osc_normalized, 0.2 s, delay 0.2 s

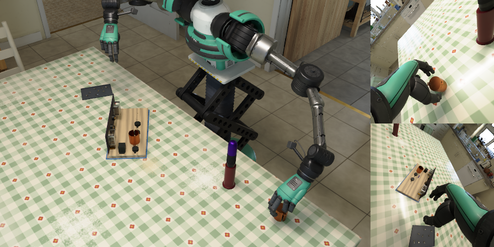R 421 -191 238, 0 0 -100, 58 82 0, 53, tips 15 13 125, 24 81 125, 6 81 126, -10 40 66, -21 39 59. L 280 730 54, 0 0 -100, -100 3 0, 60, tips 15 -10 124, 24 -84 125, 6 -85 125, -10 -40 66, -21 -39 60. Base. Camera 988 1220 1069, -43 -64 -63, -83 56 -1

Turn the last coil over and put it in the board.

[0.000, 0.000, 0.000, 0.000, 0.000, 0.000, -0.11, 0.000, 0.000, 0.000, 0.000, 0.000, 0.000, 0.000, 0.000, 0.000, 0.000, 0.000, 0.000, 0.000, 0.000, 0.000, 0.001, 0.002, -0.006, 0.000, 0.000, 0.000, -0.25, 0.000, 0.000, 0.000, 0.000, 0.000, 0.000, 0.000, 0.000, 0.000, 0.000, 0.000, 0.000, 0.000, 0.000, 0.000, 0.000, 0.000, 0.000]
